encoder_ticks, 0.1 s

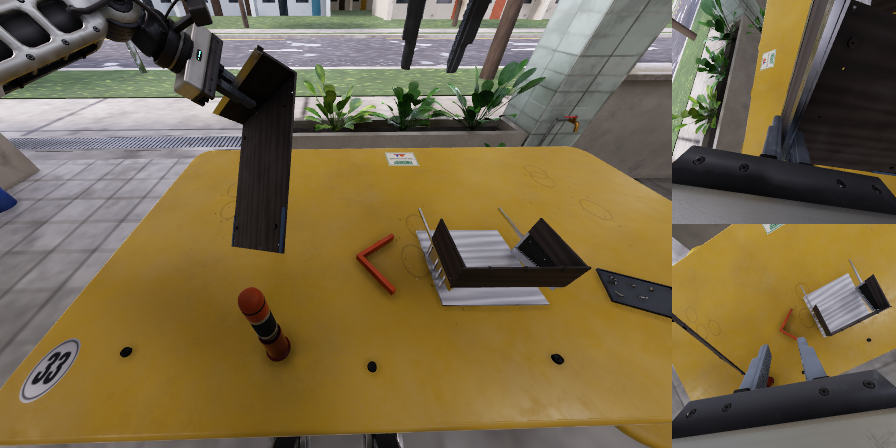R joints 134 28 -91 96 -72 101 82, 421 -103 455, 37 -8 -92, -25 -97 -2, 38. L joints 101 43 -87 68 -65 60 96, 634 181 352, 47 -59 -66, -78 8 -62, 8. Torso joints 382. Base. Head 0 45. Camera 121 0 497, 71 0 -71, 0 -100 0
3572,2369,1008,3137,1233,3199,2981,38,3201,2533,1063,2825,1312,2729,3137,8,382,0,0,2048,2048,2561

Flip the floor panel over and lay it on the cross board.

3569,2345,1035,3123,1212,3169,2907,38,3183,2583,1098,2928,1335,2645,3183,0,382,0,0,2048,2050,2561
